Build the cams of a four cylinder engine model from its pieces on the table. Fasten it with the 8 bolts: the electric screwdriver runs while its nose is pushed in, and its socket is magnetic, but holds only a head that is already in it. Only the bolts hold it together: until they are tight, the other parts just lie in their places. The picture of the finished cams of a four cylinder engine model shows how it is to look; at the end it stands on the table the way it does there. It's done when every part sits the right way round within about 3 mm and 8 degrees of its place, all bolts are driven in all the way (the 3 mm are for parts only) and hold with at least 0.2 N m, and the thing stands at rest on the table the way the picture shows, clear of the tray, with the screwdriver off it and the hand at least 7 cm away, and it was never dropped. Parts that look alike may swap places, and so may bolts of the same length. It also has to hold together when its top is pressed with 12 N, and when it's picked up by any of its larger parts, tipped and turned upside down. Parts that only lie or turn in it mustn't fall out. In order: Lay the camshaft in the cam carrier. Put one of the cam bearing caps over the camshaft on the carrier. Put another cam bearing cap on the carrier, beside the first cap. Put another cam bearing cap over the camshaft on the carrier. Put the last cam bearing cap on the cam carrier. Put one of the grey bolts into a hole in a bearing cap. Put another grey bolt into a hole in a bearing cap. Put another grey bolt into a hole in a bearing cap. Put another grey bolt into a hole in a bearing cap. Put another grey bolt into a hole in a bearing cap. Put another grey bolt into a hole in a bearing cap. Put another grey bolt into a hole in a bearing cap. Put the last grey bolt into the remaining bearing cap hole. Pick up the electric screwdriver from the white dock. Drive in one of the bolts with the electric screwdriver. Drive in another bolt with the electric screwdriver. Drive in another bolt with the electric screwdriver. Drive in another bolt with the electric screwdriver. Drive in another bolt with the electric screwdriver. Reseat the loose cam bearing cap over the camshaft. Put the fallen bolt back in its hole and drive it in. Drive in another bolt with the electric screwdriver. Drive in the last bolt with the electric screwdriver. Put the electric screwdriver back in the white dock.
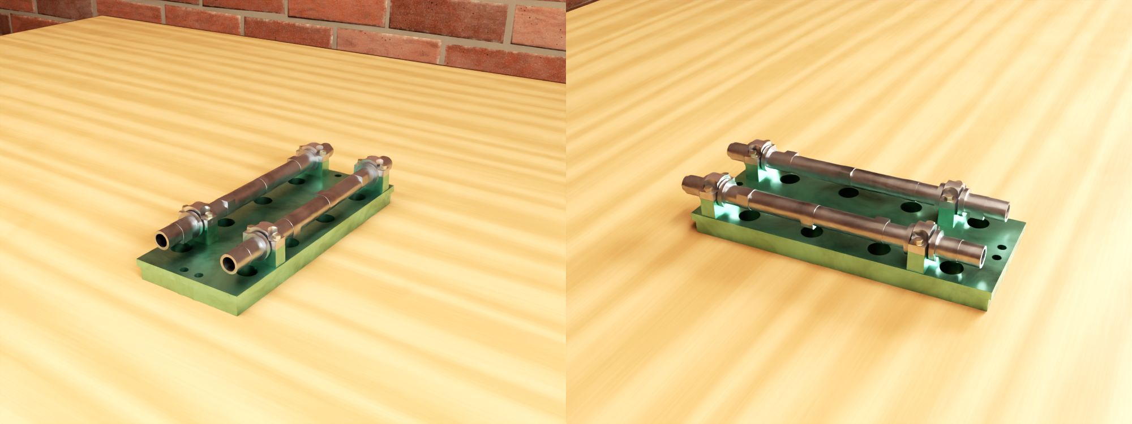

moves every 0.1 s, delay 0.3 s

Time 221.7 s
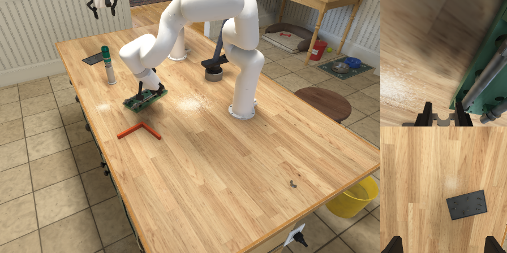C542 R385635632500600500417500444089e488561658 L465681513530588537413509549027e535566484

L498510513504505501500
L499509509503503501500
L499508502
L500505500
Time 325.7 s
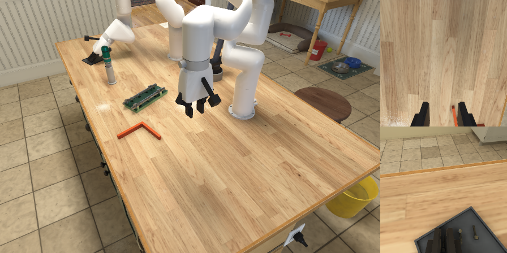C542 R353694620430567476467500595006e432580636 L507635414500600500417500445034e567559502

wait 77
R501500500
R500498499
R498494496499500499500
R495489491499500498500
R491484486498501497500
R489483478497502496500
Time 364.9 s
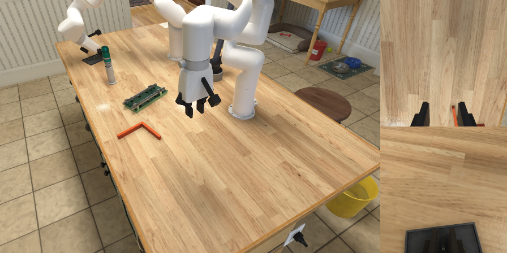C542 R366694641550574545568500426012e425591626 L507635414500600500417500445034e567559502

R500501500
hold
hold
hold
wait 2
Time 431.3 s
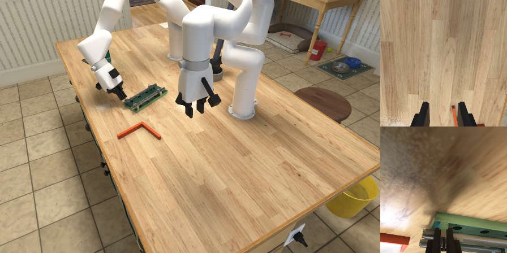C542 R423687510550583476539504592006e441584604 L507635414500600500417500445034e567559502

R500502500
R500503500
R501503500
R500502500
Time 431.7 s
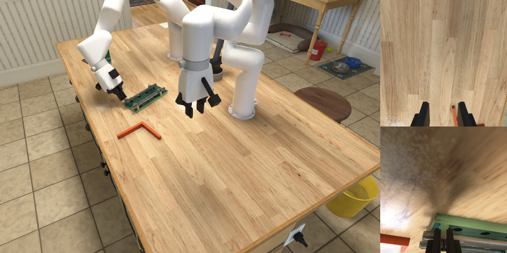C542 R423688510550583475539504592006e441584604 L507635414500600500417500445034e567559502

R500502500
hold
hold
hold
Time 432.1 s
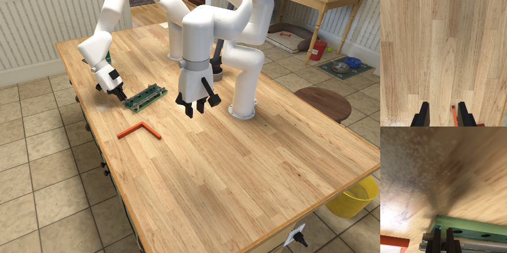C542 R423689510550583475539504592006e441585604 L507635414500600500417500445034e567559502

hold
Re510498492
hold
hold
R501502501
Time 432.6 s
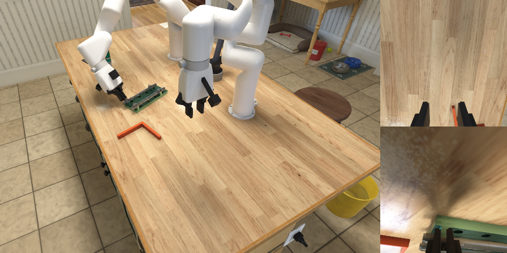C542 R423689510550583475539504592006e441585604 L507635414500600500417500445034e567559502

hold
hold
R502502500
hold
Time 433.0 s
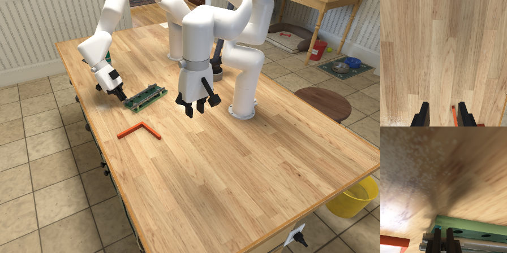C542 R423689510550583475539504592006e443584602 L507635414500600500417500445034e567559502

hold
R501502500
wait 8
R500500500
R500500500500500500515
R499499500500500500509
hold
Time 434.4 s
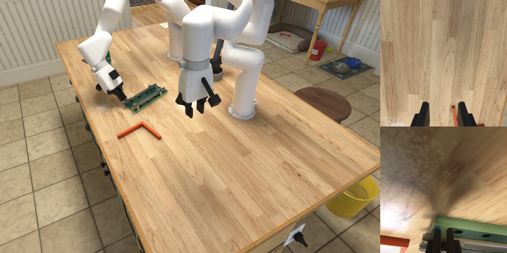C542 R423689510550583475539504592006e443584602 L507635414500600500417500445034e567559502

hold
R500499499
hold
hold
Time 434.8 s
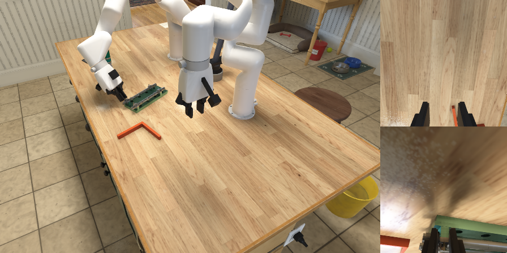C542 R423689510550583475539504592016e443584602 L507635414500600500417500445034e567559502

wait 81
R500498500
R500495500
R498492500500500501500
R496490500500500502500
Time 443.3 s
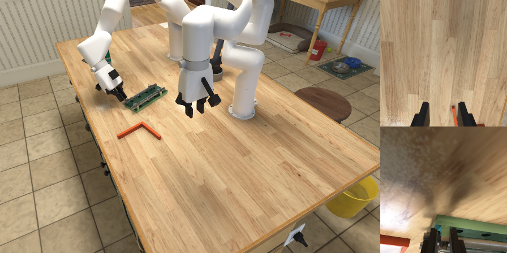C542 R423688510550583475539504592015e443584602 L507635414500600500417500445034e567559502

R491487499500499504500
R485484498499499507500
R476483496498499511500
R470485497498499513503
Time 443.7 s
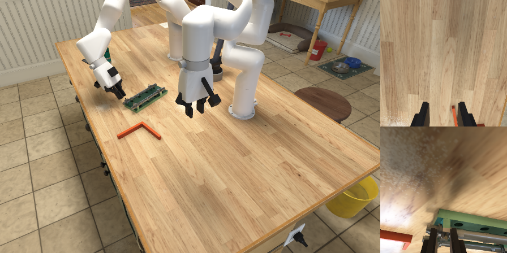C542 R422685510548584475539505592015e444583603 L507635414500600500417500445034e567559502

R465486498499498515503
R461486500499498517503
R459488503499497518497
R457489508500497518500
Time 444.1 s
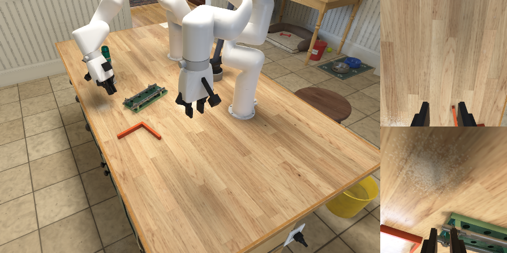C542 R413679509536590474536512592015e447580604 L507635414500600500417500445034e567559502

R457491513502497518500
R458491516502497518500
R458492520503497518500
R458495525504497516500
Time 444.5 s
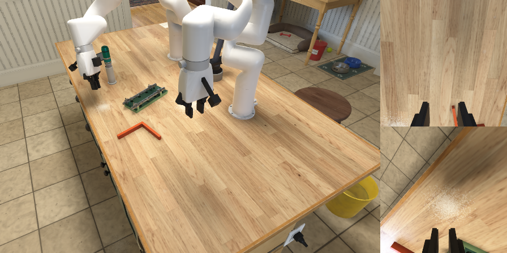C542 R392673511510596475527521594013e449578604 L507635414500600500417500445034e567559502

R460495527504496515500
R462494529504496515503
R463494532504497514500
R465496536505497512500
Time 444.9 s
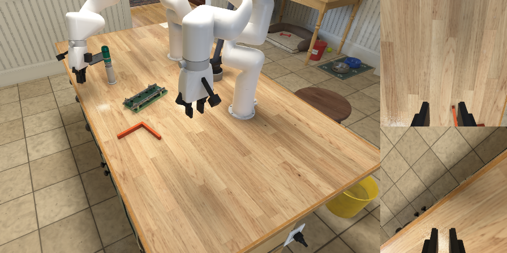C542 R376670519489597480517522596013e450576606 L507635414500600500417500445034e567559502

R467497539505496511500
R470497539504496511494
R473499540504497509500
R475499542504496509500
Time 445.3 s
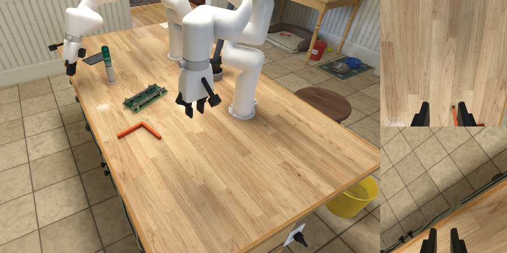C542 R358667536469594486507517598016e451574609 L507635414500600500417500445034e567559502

R478499543504496508504
R481501545503496507500
R483501546502496507500
R486504547502496507500
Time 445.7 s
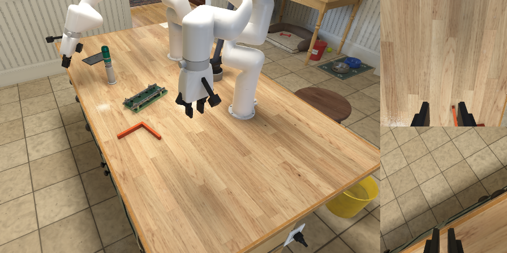C542 R347667554457590489498511599010e451572613 L507635414500600500417500445034e567559502

R490504546502496506500
R493505549502496506500
R495505548501495506500
R499507547500495506500
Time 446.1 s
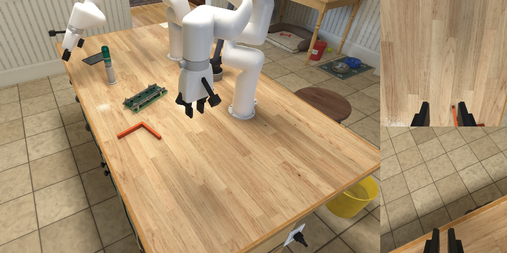C542 R341667572449586490492507599010e451570619 L507635414500600500417500445034e567559502

R502507547500495506500
R505508545500495506500
R509511546499495506500
R513512543499495507500
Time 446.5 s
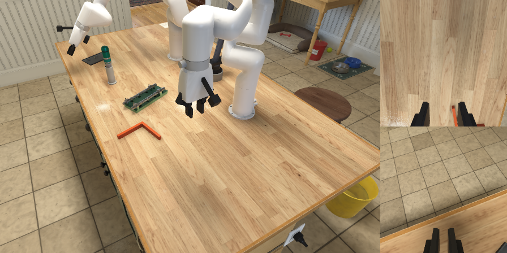C542 R339670595442580487484504599010e451568626 L507635414500600500417500445034e567559502

R516513541499496507500
R518515538499495506500
R516517534499496506500
R513518526499497505500
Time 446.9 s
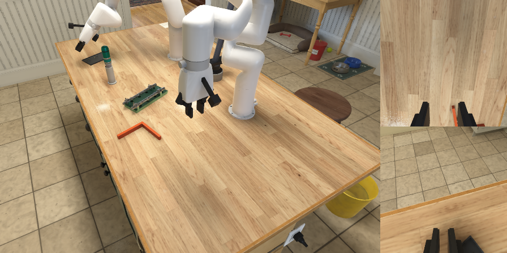C542 R344674615435574483476502597010e450567635 L507635414500600500417500445034e567559502

R509518517500498504500
R503515512500499503500
R501513504
R498508502
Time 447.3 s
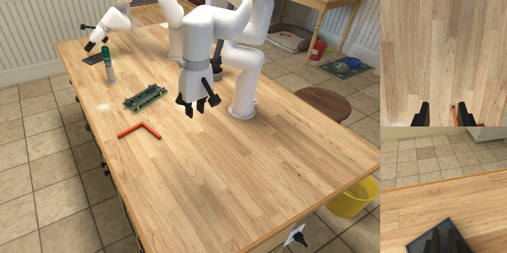C542 R351681628430568479471500596010e444570641 L507635414500600500417500445034e567559502

hold
hold
hold
hold
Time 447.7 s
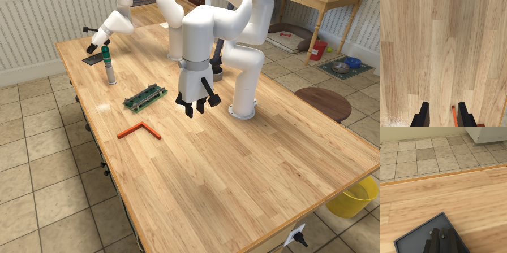C542 R351685630429567478470500596010e439574642 L507635414500600500417500445034e567559502

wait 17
R499501500
R498503499
R496505498500499500500
R495506498
R494508499500499500500
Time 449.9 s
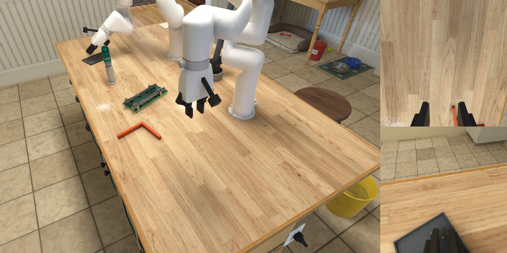C542 R351686630429567478470500596010e439574642 L507635414500600500417500445034e567559502

R494511498500498500500
R495511498
R496510499
R498508499
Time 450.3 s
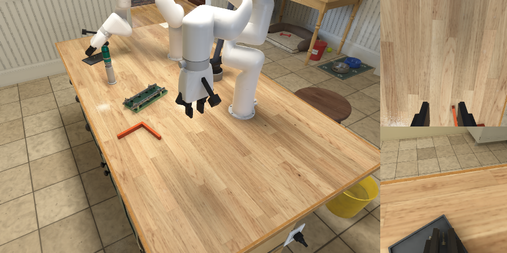C542 R349688630430567477469500595010e436577642 L507635414500600500417500445034e567559502

R500507500
R500505500
hold
R500501500
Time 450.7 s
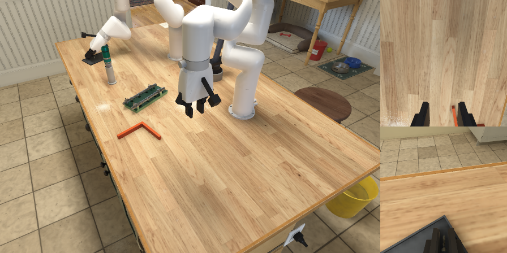C542 R347693629430567476468500595010e432581642 L507635414500600500417500445034e567559502

R500501500500500500490
hold
hold
hold
hold
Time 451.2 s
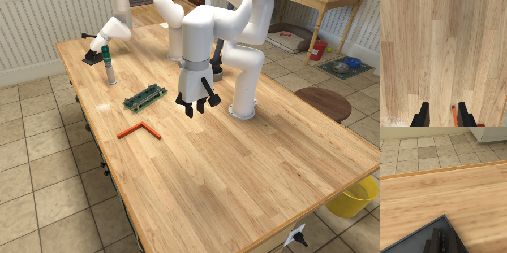C542 R347694629430567476468500595010e431582642 L507635414500600500417500445034e567559502

hold
hold
hold
hold
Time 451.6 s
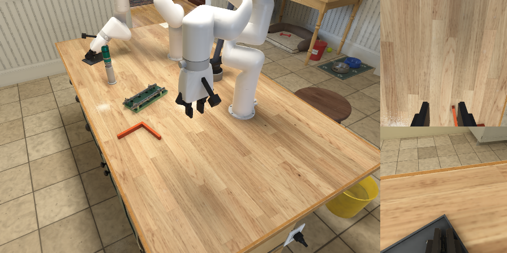C542 R347694629430567476468500595006e431582642 L507635414500600500417500445034e567559502

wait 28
R500499500
R500497500
R502492498500499500500
R505486496501498501500
R509481492503496501500
R515478487504494500500
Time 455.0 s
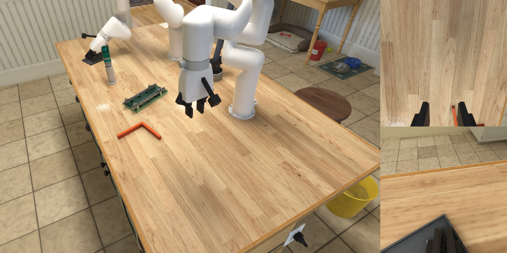C542 R347694629430567476468500595006e431581642 L507635414500600500417500445034e567559502

R521474482506492501500
R526473478507491501500
R529474474508489501500
R531475473508488501500
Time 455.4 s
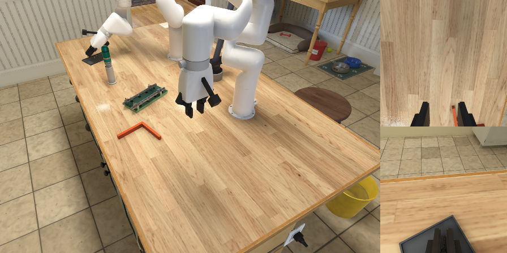C542 R350687626430567475464497593006e438575641 L507635414500600500417500445034e567559502

R533478472508488501500
R534479470509487502500
R535481470510487501500
R535481470510487501500
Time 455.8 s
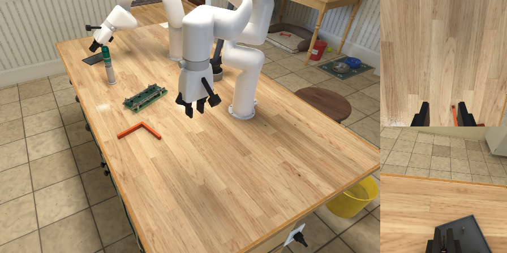C542 R363675615434569472448485584006e455564638 L507635414500600500417500445034e567559502

R536483470510486501500
R537485469511486501500
R536487469511486500500
R537489468511486500500
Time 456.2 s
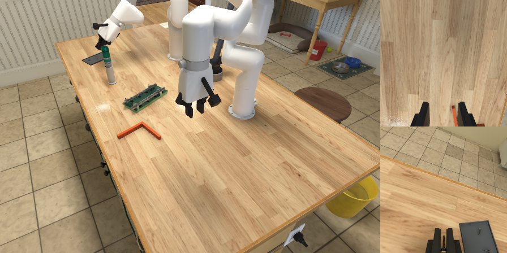C542 R378666601438572469434472569006e477559639 L507635414500600500417500445034e567559502

R535491470511486500500
R535494470512486499500
R534495471512486499500
R534497472512487499500
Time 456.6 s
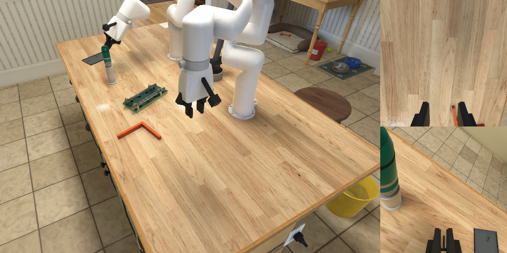C542 R394659588443576469421461548006e496559644 L507635414500600500417500445034e567559502

R533498472512487499500
R532499472513487498500
R531500473513488498500
R532501474513488498500
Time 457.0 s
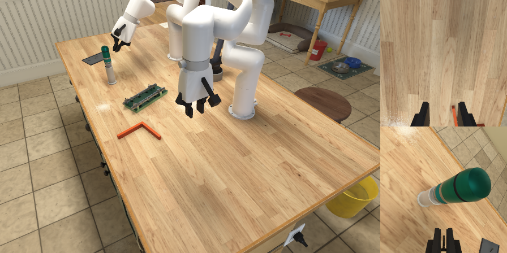C542 R410657575450582472413455523006e502562654 L507635414500600500417500445034e567559502

R531504474514488499500
R529505474514488499500
R529507476514488498500
R530506476514489498500
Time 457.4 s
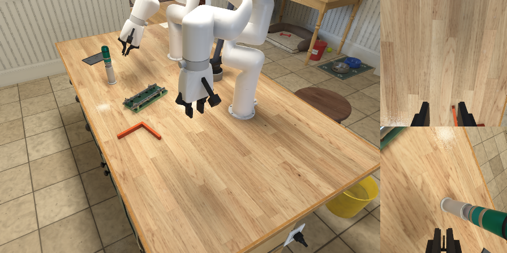C542 R424657563457588480410456497006e499561655 L507635414500600500417500445034e567559502

R529507477514489499500
R528508477514489499500
R526510478515490499500
R527511478515490500500
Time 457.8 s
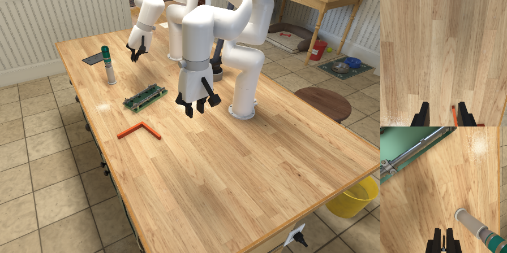C542 R436660552462592492412461472006e492559646 L507635414500600500417500445034e567559502

R527512479515490500500
R526513478515490500500
R526514478515490500500
R527517479515490501500
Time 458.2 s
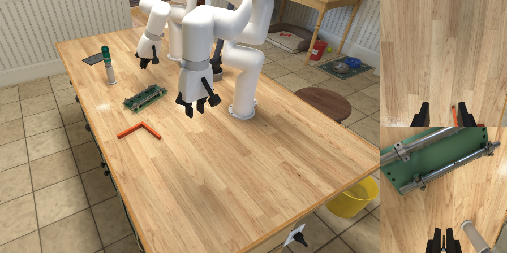C542 R448664542463593507418471450006e485559631 L507635414500600500417500445034e567559502

R525519480514490501500
R524521481514491501500
R519521483512493501500
R516521487509494501500
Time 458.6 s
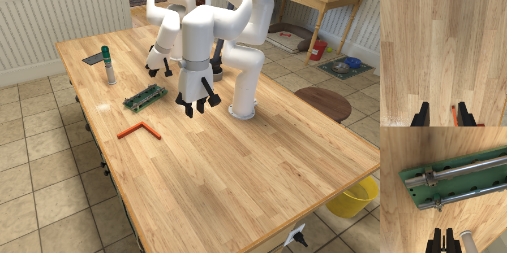C542 R460670532461589522427485433006e479564612 L507635414500600500417500445034e567559502

R509518491506496500500
R506516494504497500500
R502511497
R501507499
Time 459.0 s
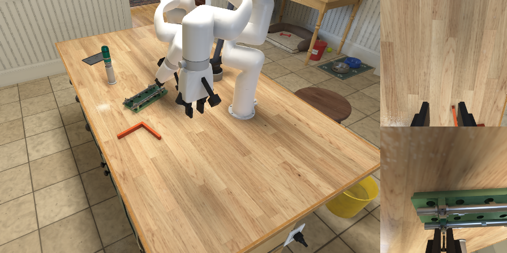C542 R468679525457584533435497424006e477574595 L507635414500600500417500445034e567559502

R500503500
R500502501
hold
hold
